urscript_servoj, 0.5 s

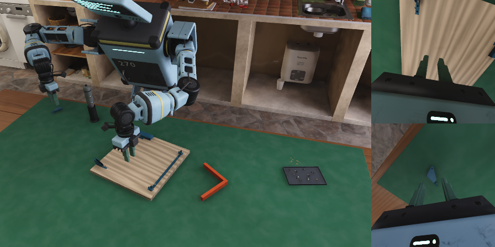R joints 139 87 -120 133 -98 80 74, 349 -382 60, 0 0 -100, 45 89 0, 41. L joints 107 24 -71 65 -107 97 -65, 639 191 75, 0 0 -100, -97 23 0, 24. Torso joints 352. Base. Camera 1396 659 889, -76 -23 -60, -28 96 -1
servoj([2.4303, 1.5155, -2.1017, 2.3257, -1.7026, 1.3995, 1.2870]) # right
rq_move(160) # right
servoj([1.8686, 0.4148, -1.2389, 1.1416, -1.8668, 1.6845, -1.1279]) # left
rq_move(199) # left
set_torso([0.352])
set_base([0.000, 0.000, 0.0000])

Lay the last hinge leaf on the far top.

servoj([2.3985, 1.5005, -2.1159, 2.3119, -1.7310, 1.3695, 1.2925]) # right
